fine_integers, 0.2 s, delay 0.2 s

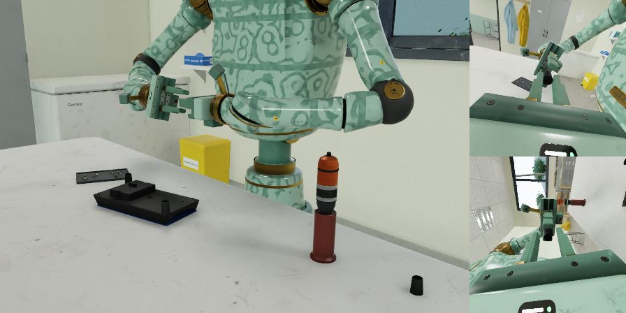R 325 -13 241, 0 100 2, 26 2 -96, 34. L 324 16 242, 0 -100 -1, -100 0 0, 19. Base. Camera 967 913 395, -64 -72 -25, -75 66 0
32475,-1309,24144,-15428,-2033,-2115,3439,32445,1555,24179,12174,-12107,12078,1869,0,0,0

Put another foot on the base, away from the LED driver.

32383,-1150,24140,-15441,-2027,-2116,3439,32450,1549,24183,12170,-12109,12082,19,1,3,0
